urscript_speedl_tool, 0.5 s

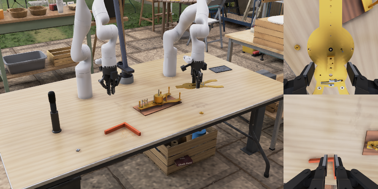R -168 701 1499, 1 100 0, 82 -1 58, 14. L 312 747 1688, 0 100 -2, -17 2 99, 68. Camera 876, 0 44 90, 100 1 0

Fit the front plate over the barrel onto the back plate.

speedl(in_tool([0.002, -0.002, 0.000, 0.00, 0.00, 0.00]), a=5) # right
rq_move(213) # right
speedl(in_tool([0.222, -0.084, -0.010, -0.02, -0.01, -0.49]), a=5) # left
rq_move(81) # left
